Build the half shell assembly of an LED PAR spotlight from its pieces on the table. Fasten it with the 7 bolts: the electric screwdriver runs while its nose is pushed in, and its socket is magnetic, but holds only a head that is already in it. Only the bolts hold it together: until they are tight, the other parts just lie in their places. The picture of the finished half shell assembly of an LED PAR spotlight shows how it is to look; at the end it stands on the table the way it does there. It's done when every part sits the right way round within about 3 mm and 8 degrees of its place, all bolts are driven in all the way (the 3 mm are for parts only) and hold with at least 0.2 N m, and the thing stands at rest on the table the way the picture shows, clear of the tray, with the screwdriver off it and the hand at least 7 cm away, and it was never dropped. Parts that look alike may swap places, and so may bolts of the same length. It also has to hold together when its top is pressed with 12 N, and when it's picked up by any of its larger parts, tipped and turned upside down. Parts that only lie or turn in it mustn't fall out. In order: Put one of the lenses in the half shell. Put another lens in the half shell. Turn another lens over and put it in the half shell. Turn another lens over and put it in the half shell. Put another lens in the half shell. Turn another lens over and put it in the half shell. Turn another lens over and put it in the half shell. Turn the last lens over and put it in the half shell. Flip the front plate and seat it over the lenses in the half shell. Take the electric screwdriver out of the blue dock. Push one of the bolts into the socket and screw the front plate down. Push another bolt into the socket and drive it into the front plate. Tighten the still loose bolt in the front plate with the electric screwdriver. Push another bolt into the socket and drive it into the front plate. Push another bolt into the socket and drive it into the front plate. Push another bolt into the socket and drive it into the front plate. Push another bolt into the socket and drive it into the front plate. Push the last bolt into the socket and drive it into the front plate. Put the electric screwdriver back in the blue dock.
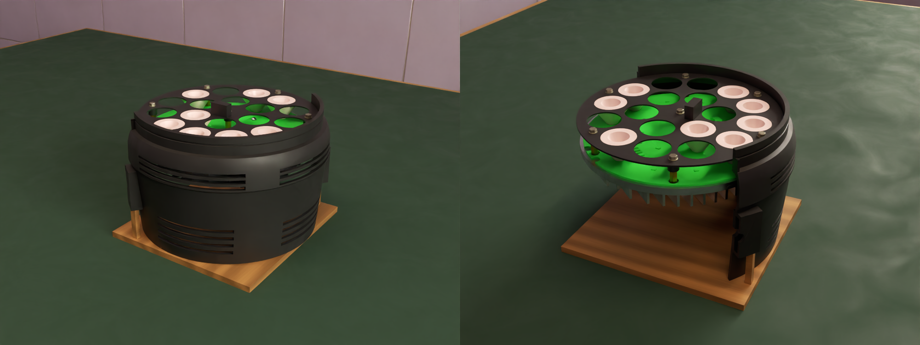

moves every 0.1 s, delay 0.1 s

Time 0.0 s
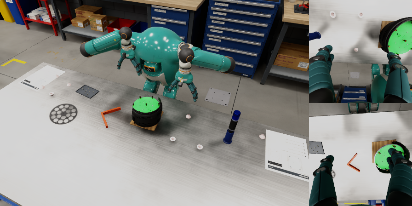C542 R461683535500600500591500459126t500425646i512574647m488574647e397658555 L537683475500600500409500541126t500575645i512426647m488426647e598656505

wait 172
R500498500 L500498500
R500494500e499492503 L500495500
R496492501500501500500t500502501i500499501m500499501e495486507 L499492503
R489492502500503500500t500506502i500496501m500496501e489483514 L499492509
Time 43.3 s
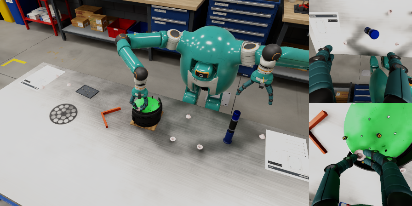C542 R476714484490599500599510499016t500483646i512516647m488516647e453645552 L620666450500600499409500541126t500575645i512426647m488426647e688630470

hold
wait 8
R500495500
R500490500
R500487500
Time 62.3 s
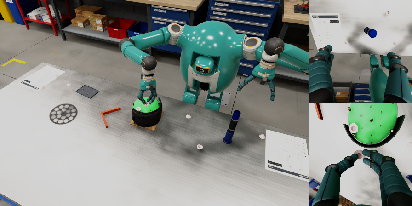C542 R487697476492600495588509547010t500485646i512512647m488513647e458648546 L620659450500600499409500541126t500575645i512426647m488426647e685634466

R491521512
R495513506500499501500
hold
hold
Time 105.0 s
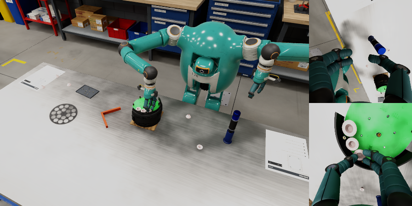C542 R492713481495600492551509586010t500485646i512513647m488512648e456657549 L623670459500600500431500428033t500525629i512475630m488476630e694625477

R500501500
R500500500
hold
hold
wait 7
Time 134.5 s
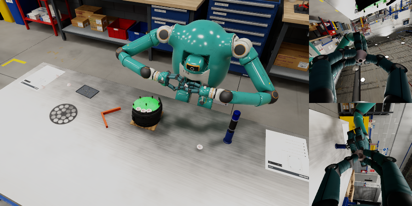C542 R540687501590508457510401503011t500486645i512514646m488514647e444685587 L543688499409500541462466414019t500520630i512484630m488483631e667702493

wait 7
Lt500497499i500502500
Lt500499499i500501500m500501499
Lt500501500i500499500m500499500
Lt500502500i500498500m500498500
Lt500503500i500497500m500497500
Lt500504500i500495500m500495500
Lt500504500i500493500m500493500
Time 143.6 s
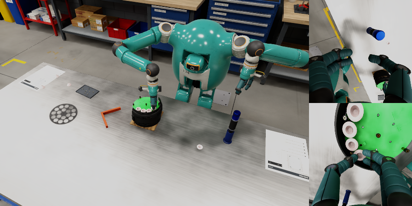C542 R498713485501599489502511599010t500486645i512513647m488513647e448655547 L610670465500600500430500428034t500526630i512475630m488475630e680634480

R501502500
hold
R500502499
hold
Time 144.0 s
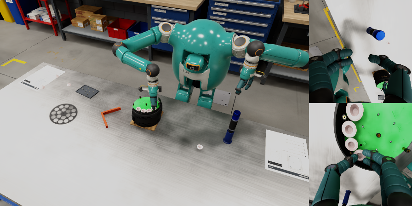C542 R498714485501599489502511599010t500486645i512513647m488513647e448656547 L610670465500600500430500428034t500526630i512475630m488475630e680634480

R500501500
R500501500
R500502500
R500500500
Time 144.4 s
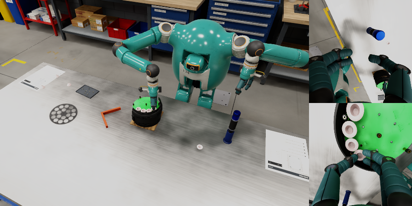C542 R498714485501599489502511599010t500486645i512513646m488513646e448656547 L610670465500600500430500428034t500526630i512475630m488475630e680634480

hold
hold
hold
hold
hold
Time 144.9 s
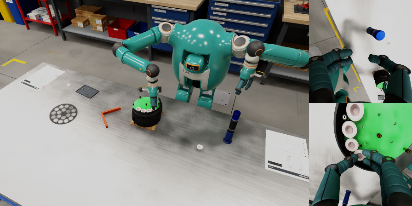C542 R498714485501599489502511599009t500486645i512512646m488513646e448656547 L610670465500600500430500428034t500526630i512475630m488475630e680634480

hold
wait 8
R500500500501500499500
R500500500502500499500
R500500500502500499500
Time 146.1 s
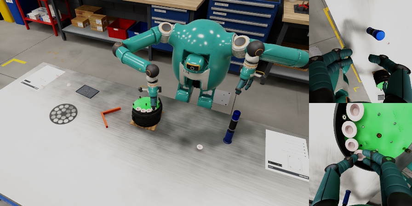C542 R498714485502600491502509600009t500486645i512512646m488513646e448656547 L610670465500600500430500428034t500526630i512475630m488475630e680634480

hold
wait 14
Rt500502499i500499499m500499499
Rt500499500i500502500m500502500
Rt500497500i500504500m500504500
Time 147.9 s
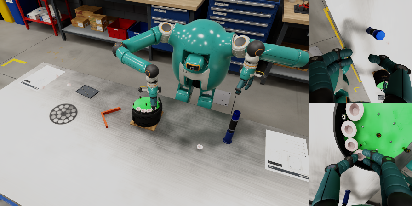C542 R498714485503600491502508600010t500486645i512512646m488513646e448656547 L610670465500600500430500428034t500526630i512475630m488475630e680634480

Rt500496500i500504500
hold
hold
hold
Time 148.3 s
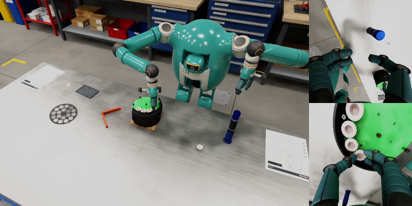C542 R498714485503600491502508600017t500482645i512516646m488517646e448656547 L610670465500600500430500428034t500526630i512475630m488475630e680634480

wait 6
R500496500
R500491500
R500487500
R501488500
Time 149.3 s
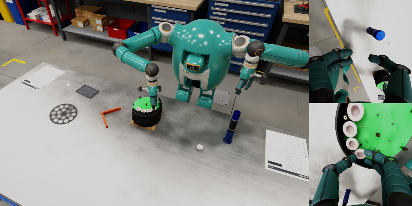C542 R498711485503600491502509600017t500482645i512516646m488517646e448654547 L610670465500600500430500428034t500526630i512475630m488475630e680634480

R501492500
R500496500
hold
hold
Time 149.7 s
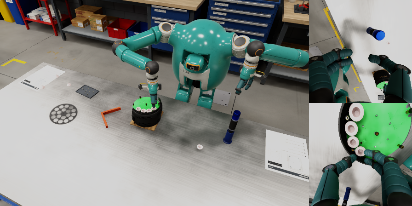C542 R498708485503600491502508600017t500482645i512516646m488517646e448653547 L610670465500600500430500428034t500526630i512475630m488475630e680634480

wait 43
Lt500501502i500499502m500499502
Lt500509510i500490510m500490510
Lt500525516i500472517m500472517
Lt500540513i500459513m500459513
Lt500535506i500464505m500465505
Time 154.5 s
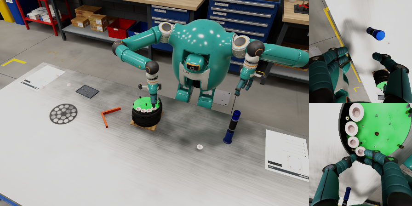C542 R498708485503600491502508600017t500482645i512516646m488517646e448653547 L610670465500600500430500428087t500551646i512447647m488447647e680634480

Lt500523500
Lt500511499m500492499
Lt500505499
Li500499500
hold
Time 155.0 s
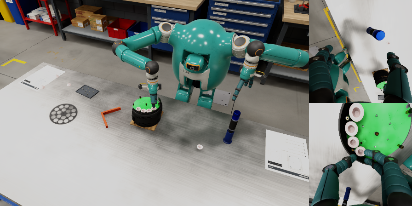C542 R498708485503600491502508600017t500482645i512516646m488517646e448653547 L610670465500600500430500428126t500575646i512426646m488426647e680634480

hold
hold
R500497500
R500486500
R500478500
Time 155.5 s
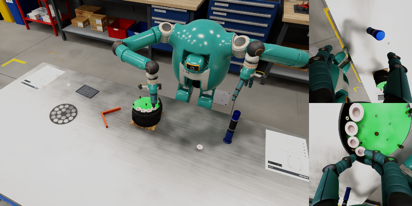C542 R498707485503600492502508600017t500482645i512516646m488517646e448652546 L610670465500600500430500428126t500576646i512426647m488426647e680634480

R500485501
hold
hold
hold
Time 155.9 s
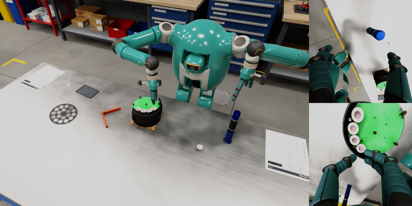C542 R498702485503600491502509600017t500482645i512516646m488517646e448650546 L610670465500600500430500428126t500576646i512426647m488426647e680634480

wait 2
B501499500
B507494500
B516485500
B524477500
B529473500
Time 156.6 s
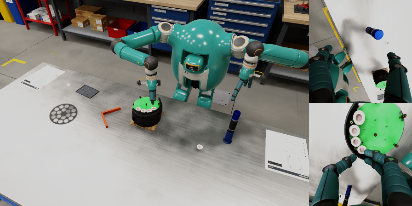C542 R494702483502600491502509600017t500482645i512516646m488517646e440650543 L606670463500600499430499428126t500576646i512426647m488426647e672634477

B529473500
B524478500
B515486500
B506494500
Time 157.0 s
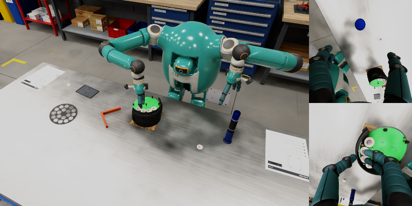C542 R478703477503600492502508600017t500482645i512516646m488517646e427650538 L590670457501600500430500428126t500576646i512426647m488426647e659634472

hold
R502499501
hold
hold
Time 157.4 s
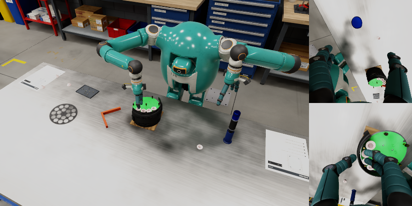C542 R478702477503600491502509600017t500482645i512516646m488517646e427650538 L590670457500600500430500428126t500576646i512426647m488426647e659634472

hold
hold
hold
hold
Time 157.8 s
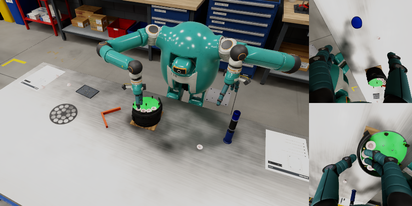C542 R478702477503600491502508600017t500482645i512516646m488517646e427650538 L589670457500600500430500428126t500576646i512426647m488426647e659634472

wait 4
R500499500 L500499500
R499496501 L500496500
R498491503500501500500 L499494499500499500500t500498500i500501500e499495500
R495486508501502500500 L497495497500495500500t500495502i500504502m500504502
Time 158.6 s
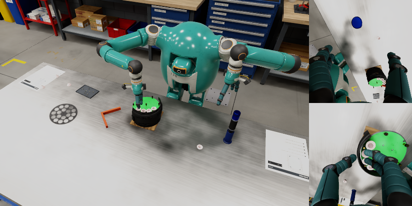C542 R477701477503600491502508600017t500482645i512516646m488517646e427649538 L589669457500600500430500428126t500575646i512426647m488426647e659633472

R491483516501505500500 L494500495500490500500t500489504i500508503m500508503
R485483527502508500500 L489512493499483499500t500481505i500515504m500515504
R480485535502511500500 L486523490499477499500t500482504i500514503m500514503
R476487541503512500500 L483531487499473500500t500481503i500515503m500515503
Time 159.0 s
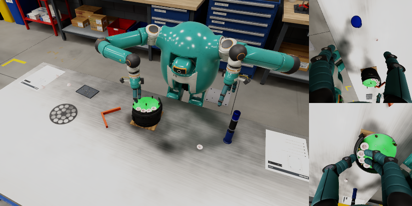C542 R473694486502600493511507599017t500482645i512516646m488517646e422644548 L586671454501600499446500416106t500560650i512437650m488437650e655636468

R475488544503513500500 L482536486499470500500t500488500i500509501m500509501
R474488545503514500500 L482539486498469499500t500490499i500508500m500508500
R474488543504514500500 L482539486498470499500t500495498i500505499m500505499
R476489540504512500500 L482538486498470500500t500493497i500508498m500508498
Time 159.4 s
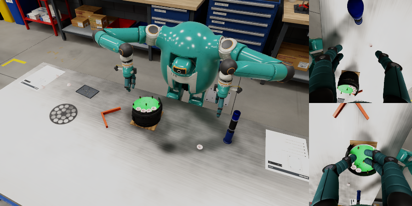C542 R461689504501600496531504595017t500482645i512516646m488517646e417637569 L578687448503600498487499401077t500544651i512450651m488450652e648644462

R480491535503510500500 L481539486498469500500t500493496i500507497m500507497
R485493526502508500500 L482539486498469500500t500489496i500511497m500510497
R490495516501505500500 L482540486497469500500t500489495i500511496m500511496
R495498507 L482539486497470500500t500477492i500524494m500524494
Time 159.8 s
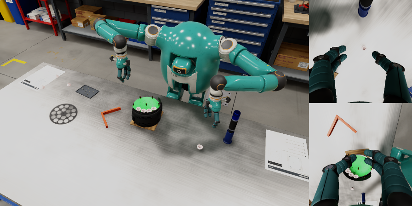C542 R453685518500600499544500590017t500482645i512517646m488517646e418630585 L571704442504600498532496405055t500533647i512461648m488461648e640654458

R499500502 L481538486497471501500t500479493i500522495m500522495
L483535487498473501500t500482494i500519495m500519495
L486529489498476500500t500489498i500513498m500513498
L490521492498483500500t500493499i500509499m500509499
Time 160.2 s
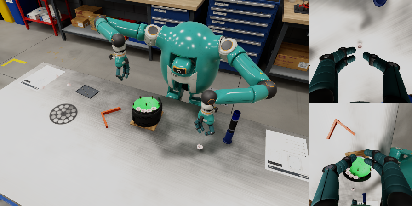C542 R453685519500600500544500590017t500482645i512517646m488517646e418630585 L563720436505600496568494427007t500510639i512486642m488485642e632664456

L494513495498490500500t500497501
L497506498499495501500t500515507i500490505m500490505
hold
Lm500491503
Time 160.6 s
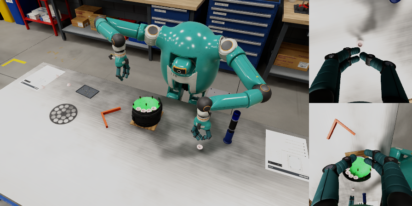C542 R453685519500600500544500590017t500482645i512517646m488517646e418630585 L561725434505600495578493437010t500513643i512486645m488486645e630666456

hold
hold
hold
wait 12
L500503500
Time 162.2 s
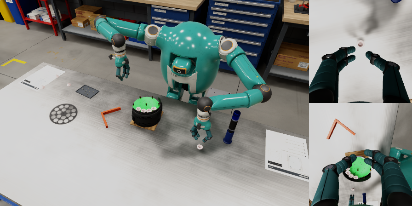C542 R453685519500600500544500590017t500482645i512517646m488517646e418630585 L561724434505600495577493437024t500521645i512480647m488480646e630666456

L500507500
L501513500
L501517500
L501520501
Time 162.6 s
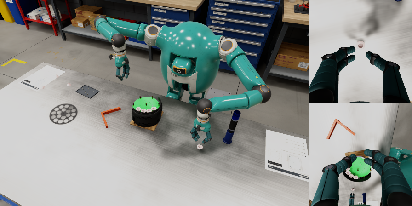C542 R453685519500600500544500590017t500482645i512517646m488517646e418630585 L561729434505600495577493437024t500521645i512480647m488480646e630669457

L501520501
L501518500
L501514500
L500509500
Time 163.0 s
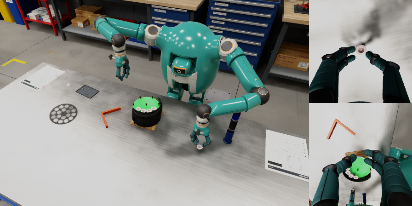C542 R453685519500600500544500590017t500482645i512517646m488517646e418630585 L561737434505600496577493437024t500521645i512480647m488480646e630672458

L500506500
hold
hold
hold
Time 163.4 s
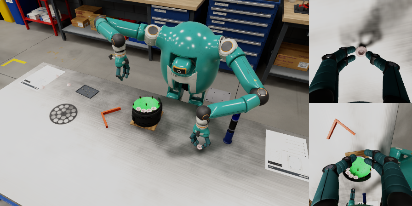C542 R453685519500600500544500590017t500482645i512517646m488517646e418630585 L561738434505600495577493437024t500521645i512480647m488480646e630673458

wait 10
L500501500
hold
L500502500
L499502500
L499503500
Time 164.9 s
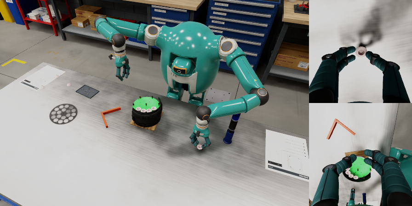C542 R453685519500600500544500590017t500482645i512517646m488517646e418630585 L561739434505600495577493437024t500521645i512480647m488480646e630673458

L500502499
L501502499
hold
L500500500
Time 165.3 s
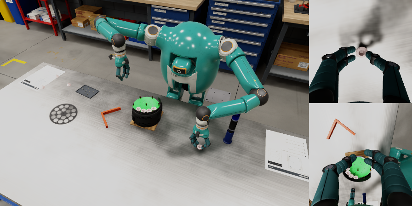C542 R453685519500600500544500590017t500482645i512516646m488517646e418630585 L561740434505600495577493437024t500521645i512480647m488480646e630673458

hold
hold
hold
hold
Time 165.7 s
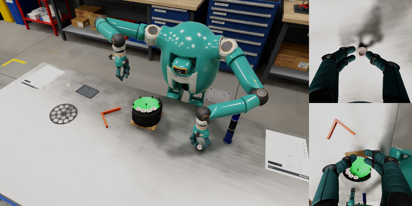C542 R453685519500600500544500590017t500482645i512517646m488517646e418630585 L561740434505600495577493437024t500521645i512480647m488480646e630673458

hold
hold
hold
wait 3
Lt500495500i500506500m500505500
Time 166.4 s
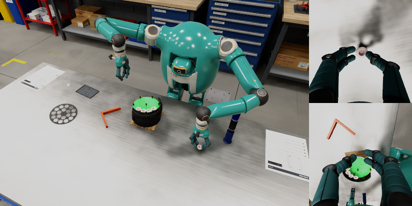C542 R453685519500600500544500590017t500482645i512517646m488517646e418630585 L561740434505600495577493437024t500521645i512480647m488480646e630673458

hold
Lt500495500i500506500
Lt500495500i500501500m500505500
Lt500494500m500505500
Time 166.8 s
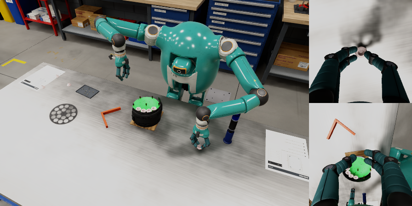C542 R453685519500600500544500590017t500482645i512517646m488517646e418630585 L561740434505600495577493437013t500516646i512485647m488486646e630673458

Lt500499500m500505500
Lm500505500
L500500500m500506499
L501498500m500507499
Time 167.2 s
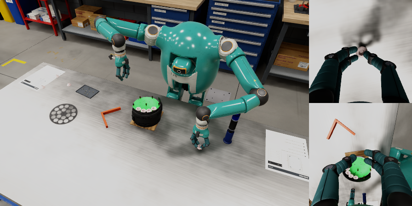C542 R453685519501600500544500590017t500482645i512517646m488517646e418630585 L561739434505600495577493437012t500516646i512485647m488489647e630673458

L501497500m500504499
L500496500t500495498i500504499
L500497500t500493498m500504498
hold
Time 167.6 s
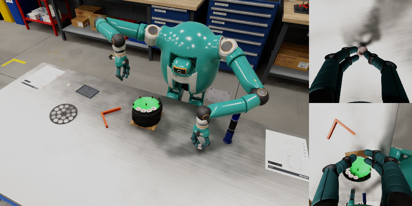C542 R453685519500600500544500590017t500482645i512516646m488517646e418630585 L561738434505600495577493437011t500516646i512487646m488489648e630673458

Lt500494498i500502499
hold
hold
hold
